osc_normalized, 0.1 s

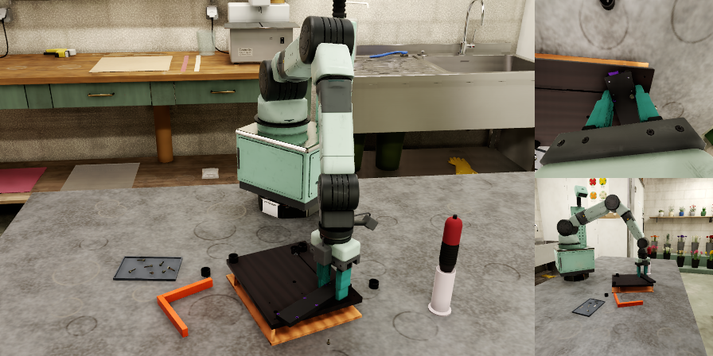R 354 379 62, -1 0 -100, 19 98 0, 40. Camera 1141 840 712, -71 -58 -40, -63 78 0

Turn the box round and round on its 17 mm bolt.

[0.000, 0.000, 0.000, 0.000, 0.000, 0.000, 0.35]
